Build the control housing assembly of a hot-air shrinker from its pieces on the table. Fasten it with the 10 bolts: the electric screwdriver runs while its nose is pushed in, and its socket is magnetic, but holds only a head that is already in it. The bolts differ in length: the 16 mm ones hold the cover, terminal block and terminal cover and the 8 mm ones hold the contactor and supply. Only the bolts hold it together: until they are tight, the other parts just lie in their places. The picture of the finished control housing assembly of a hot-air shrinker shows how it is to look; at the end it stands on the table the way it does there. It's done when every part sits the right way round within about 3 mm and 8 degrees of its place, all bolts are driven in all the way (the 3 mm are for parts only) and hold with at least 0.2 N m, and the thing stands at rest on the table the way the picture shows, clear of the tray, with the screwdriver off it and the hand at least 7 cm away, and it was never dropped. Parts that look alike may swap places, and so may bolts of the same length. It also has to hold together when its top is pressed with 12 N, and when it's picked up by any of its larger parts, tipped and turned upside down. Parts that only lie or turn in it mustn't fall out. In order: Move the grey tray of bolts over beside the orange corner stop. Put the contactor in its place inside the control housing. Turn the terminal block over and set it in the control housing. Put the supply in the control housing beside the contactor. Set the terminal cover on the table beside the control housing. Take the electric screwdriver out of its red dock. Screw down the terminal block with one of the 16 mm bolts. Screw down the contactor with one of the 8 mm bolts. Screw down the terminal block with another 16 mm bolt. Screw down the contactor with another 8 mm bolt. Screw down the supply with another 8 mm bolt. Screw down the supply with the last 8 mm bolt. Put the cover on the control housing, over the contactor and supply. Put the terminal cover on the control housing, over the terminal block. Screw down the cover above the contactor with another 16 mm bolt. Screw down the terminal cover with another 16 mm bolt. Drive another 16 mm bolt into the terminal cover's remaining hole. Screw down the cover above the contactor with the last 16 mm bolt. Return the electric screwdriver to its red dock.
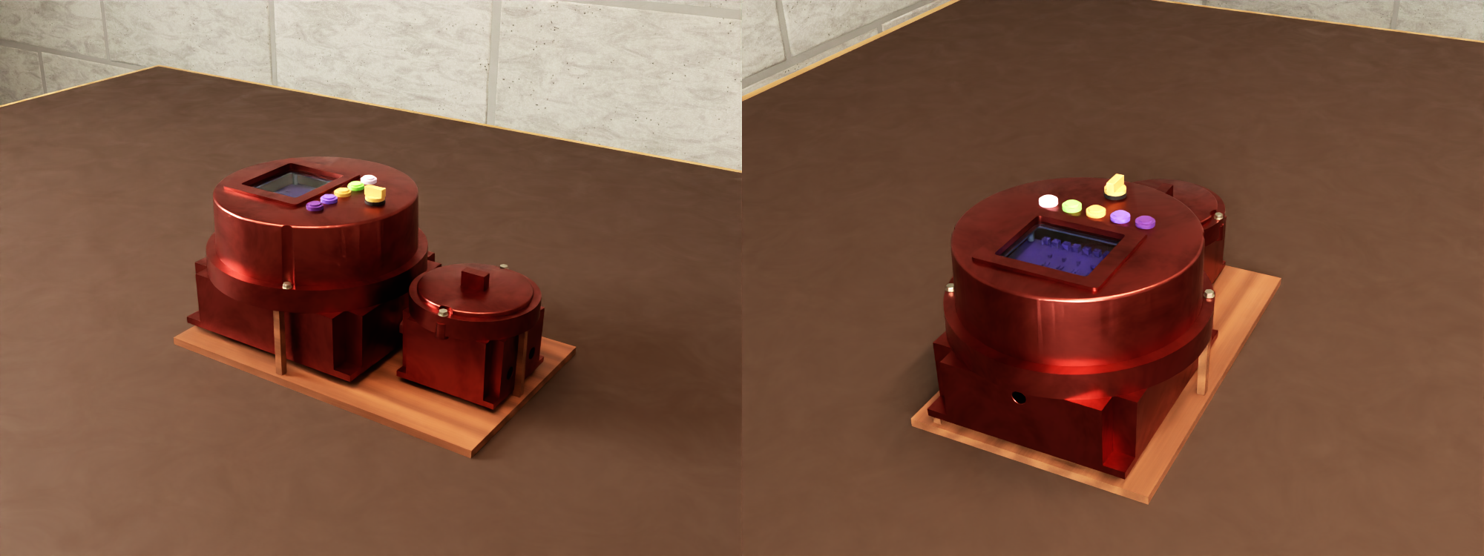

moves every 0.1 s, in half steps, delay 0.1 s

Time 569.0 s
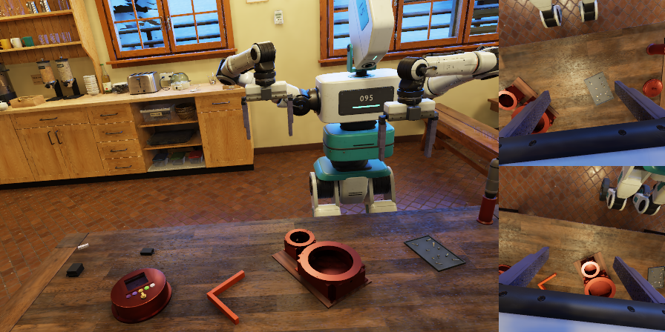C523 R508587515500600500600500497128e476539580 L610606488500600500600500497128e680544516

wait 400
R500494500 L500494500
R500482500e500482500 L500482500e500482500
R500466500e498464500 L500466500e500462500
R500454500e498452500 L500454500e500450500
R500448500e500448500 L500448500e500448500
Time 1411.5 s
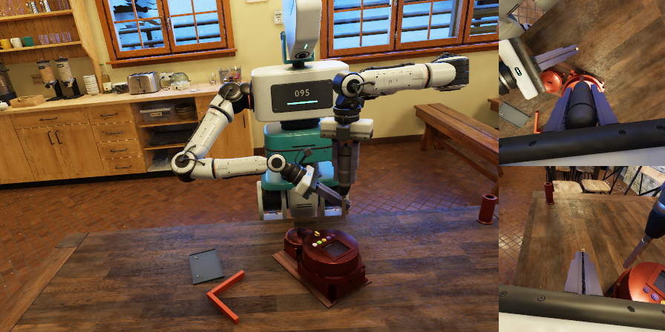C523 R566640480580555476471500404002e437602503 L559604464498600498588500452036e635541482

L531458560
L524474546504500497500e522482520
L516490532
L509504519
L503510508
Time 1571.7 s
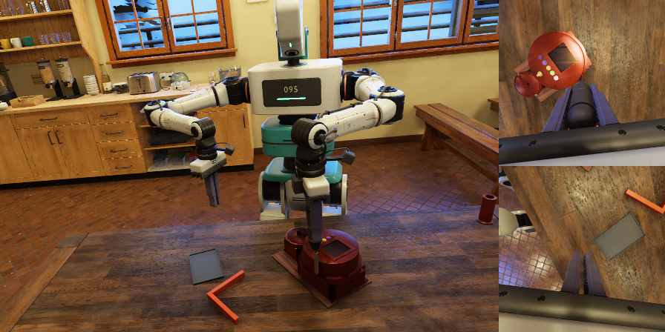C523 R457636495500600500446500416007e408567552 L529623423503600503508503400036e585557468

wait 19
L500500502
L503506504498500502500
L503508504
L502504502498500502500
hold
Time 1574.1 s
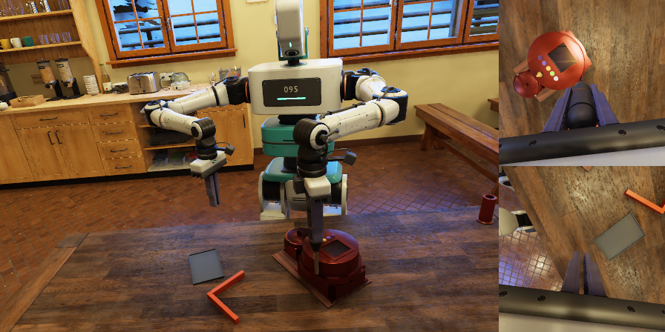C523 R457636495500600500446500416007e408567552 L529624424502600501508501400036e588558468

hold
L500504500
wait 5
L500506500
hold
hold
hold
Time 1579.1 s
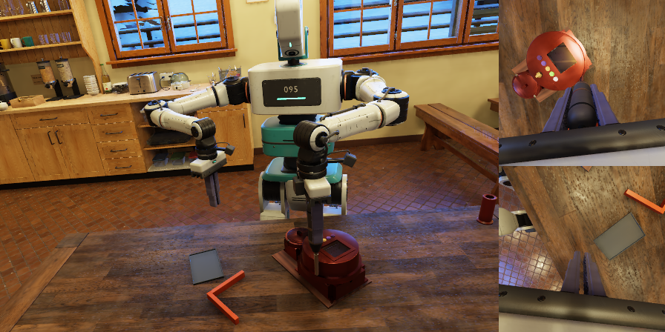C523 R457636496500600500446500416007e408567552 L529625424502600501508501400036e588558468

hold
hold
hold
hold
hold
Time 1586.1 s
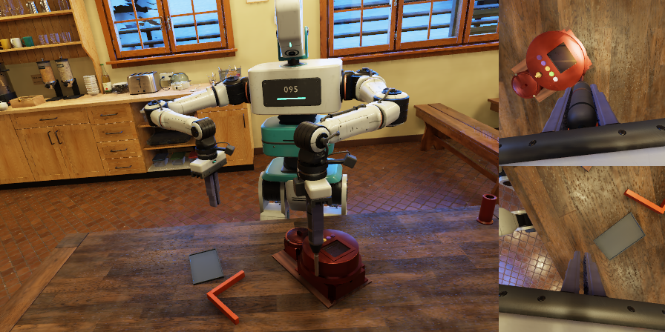C523 R457636496500600500446500416007e408567552 L529625424502600502508501400036e588559468

hold
hold
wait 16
L500502500
L500498500
L500496500
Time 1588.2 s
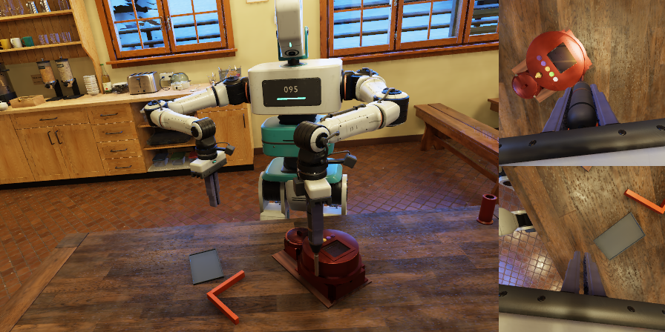C523 R457636495500600500446500416007e408567552 L529625424502600502508501400036e588558468

L500496500
hold
hold
L500498500
L500502500
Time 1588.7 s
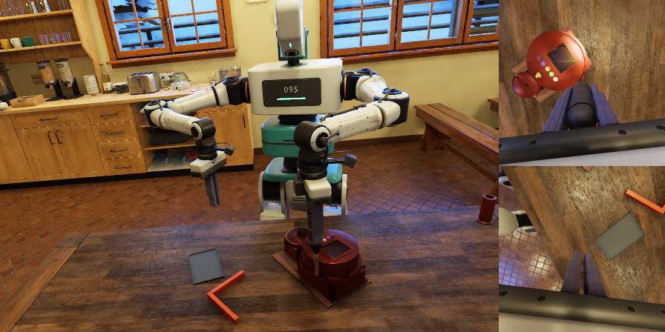C523 R457636495500600500446500416007e408567552 L529625424502600502508501400036e588559468

L500506500
L498508500
hold
hold
L500506500
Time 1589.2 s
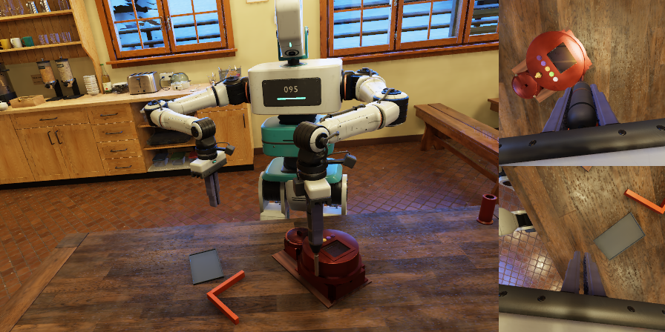C523 R457636496500600500446500416007e408567552 L529625424502600502508501400036e588559468

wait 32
L500504500
L500500500
L500496500
L500496500
L500494500
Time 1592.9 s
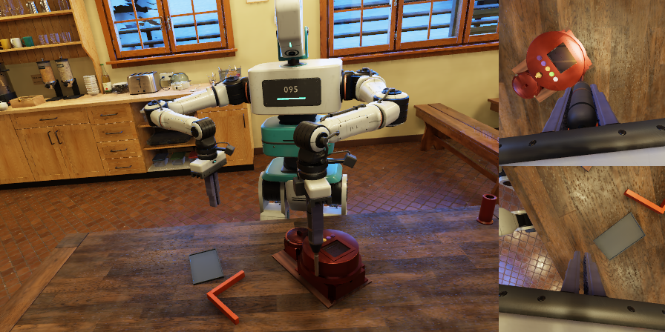C523 R457636495500600500446500416007e408567552 L529625424502600502508502400036e588559468

hold
L498496500
L500500500
L500502500
L500506500
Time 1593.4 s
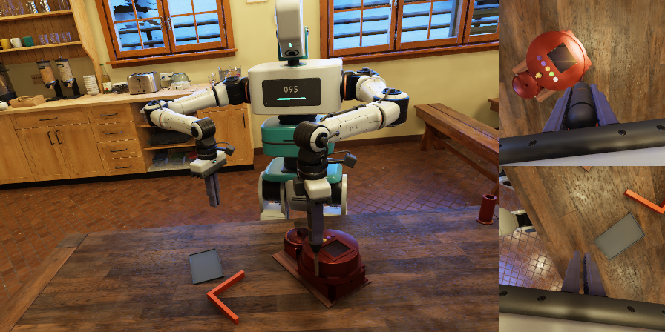C523 R457636495500600500446500416007e408566552 L529625424502600502508501400036e588559468

hold
L500506500
L500506500
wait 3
L500508500
hold
hold
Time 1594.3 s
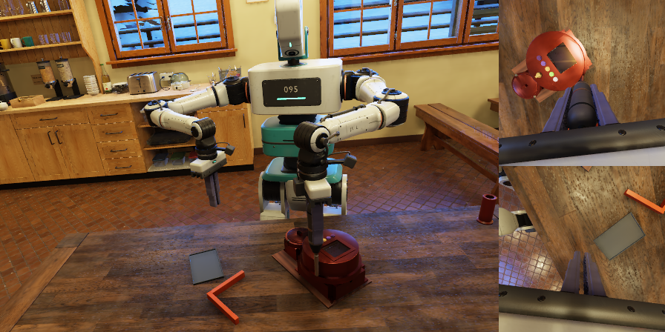C523 R457636496500600500446500416007e408567552 L529625424502600502508501400036e588559468

hold
hold
hold
hold
hold
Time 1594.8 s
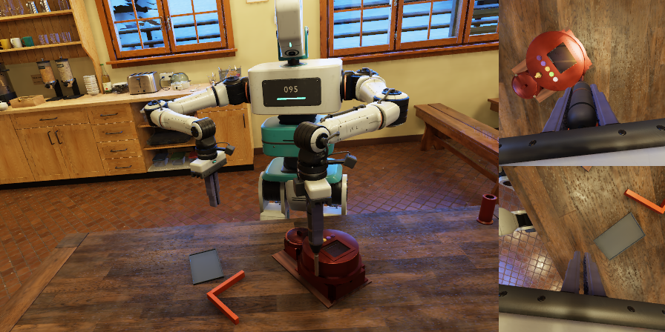C523 R457636496500600500446500416007e408567552 L529625424502600502508501400036e588559468

hold
hold
hold
hold
hold
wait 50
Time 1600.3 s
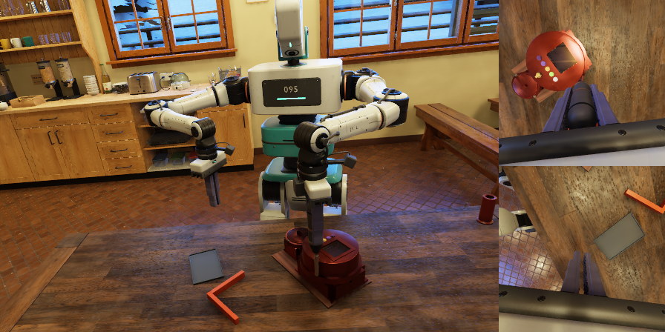C523 R457636496500600500446500416007e408567552 L529625424502600502508501400036e588559468

hold
hold
hold
hold
hold
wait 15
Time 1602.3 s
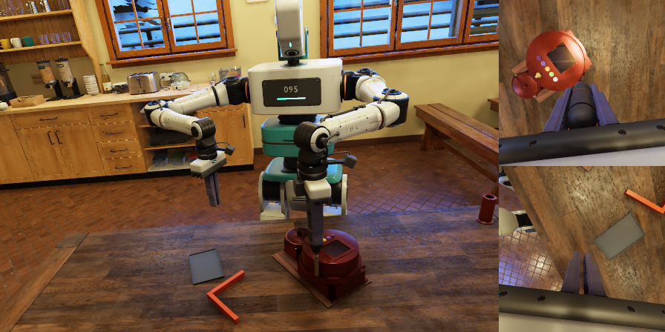C523 R457636496500600500446500416007e408567552 L529625424502600502508501400036e588559468

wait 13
L500504500
L500500500
L500498500
L500498500
L500496500
hold
L500498500
L500502500
L500506500
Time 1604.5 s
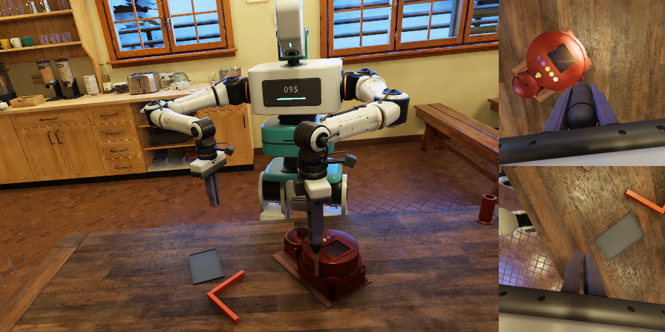C523 R457636495500600500446500416007e408567552 L529625424502600502508501400036e588559468

L500508500
L500510500
L500510500
L500510500
hold
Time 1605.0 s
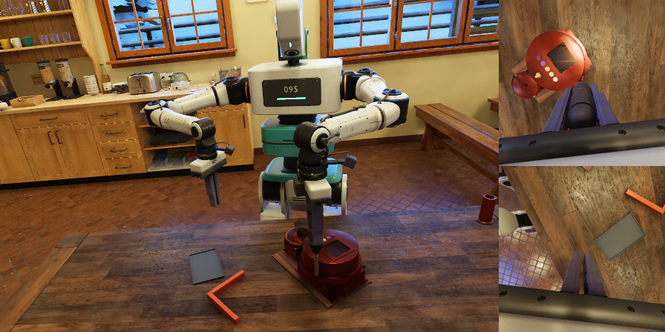C523 R457636496500600500446500416007e408567552 L529626424502600502509501400036e588559468

hold
hold
hold
hold
hold
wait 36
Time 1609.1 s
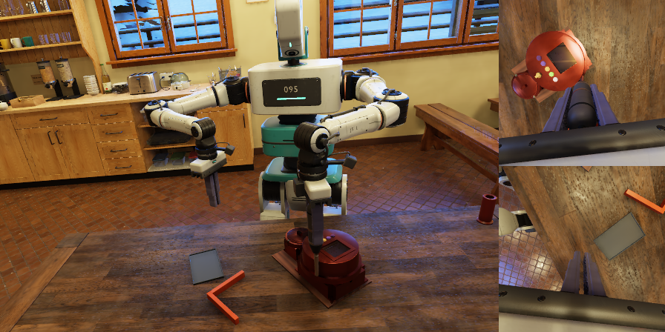C523 R457636496500600500446500416007e408567552 L529626424502600502508501400036e588559468

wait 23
L500504500
L500500500
L500494500e500490500
L500488500
L500474500
L500454500
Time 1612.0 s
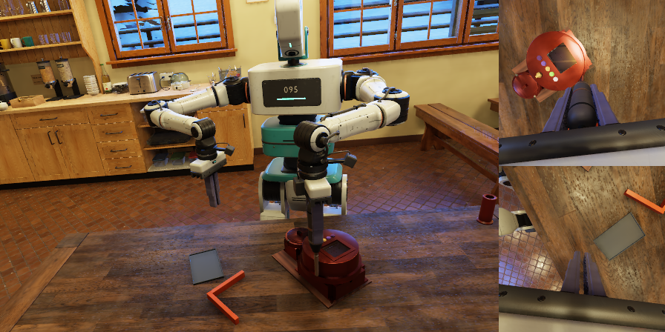C523 R457636495500600500446500416007e408567552 L529623424502600502508501400036e588557468

L500440502
L504436501
L520440509500494500500
L540450517500486500500
L562464528500480500500e575482501
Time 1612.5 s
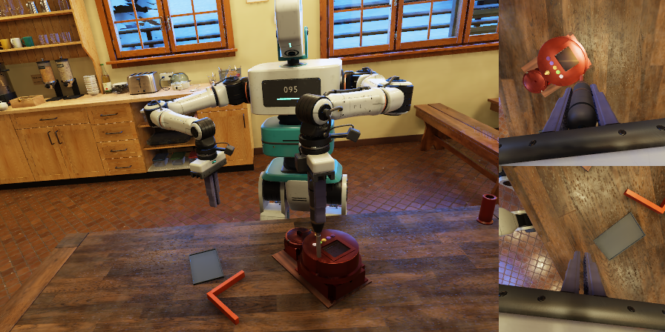C523 R457636495500600500446500416007e408567552 L534608426502600501513501401036e593551468

L579474535500476500500
L589480541502472500500
L591482543502470500500
L591486543502472500500
L591488541502472500500e591496533
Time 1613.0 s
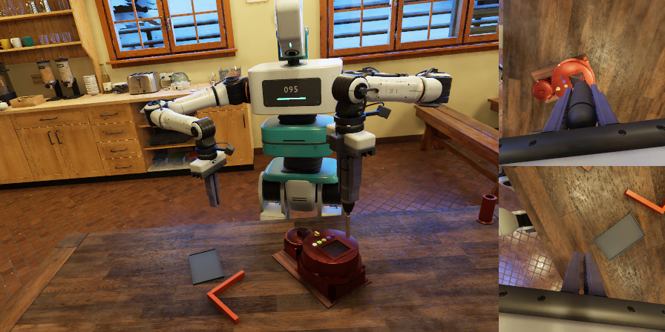C523 R457636495500600500446500416007e408567552 L557603436501600501538500407036e621550472

L592490541500470500500
L593492542500470500500
L595492544502470498500
L595492544502470498500
L593494544502470500500
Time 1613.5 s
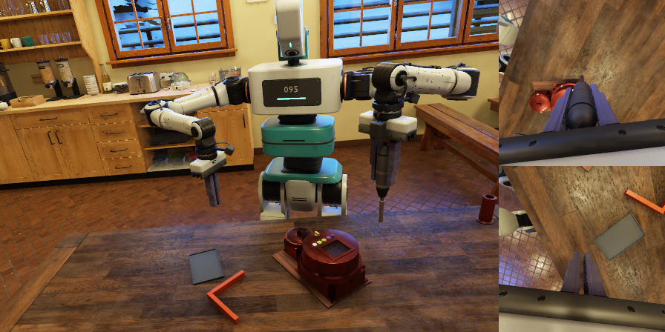C523 R457636495500600500446500416007e408567552 L583601448501600500562499422036e645551486

L593494544502470500500
L595496542500470500500
L595498542500472500500
L595500542500472500500
L593502542500470500500
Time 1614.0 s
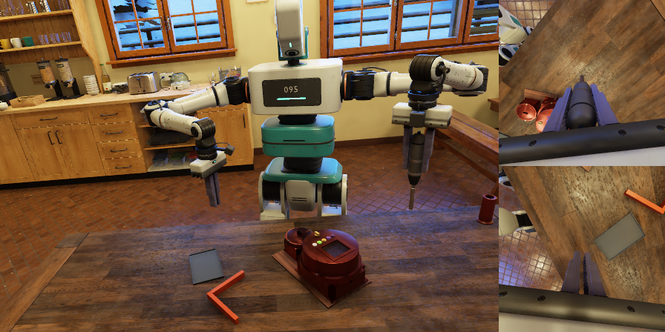C523 R457636495500600500446500416007e408567552 L609601459500600500581500442036e663554508

L591504543502470500500
L589504543502472498500
L591504541500472498500
L592504541500470500500e519520586
L595506542500470500500
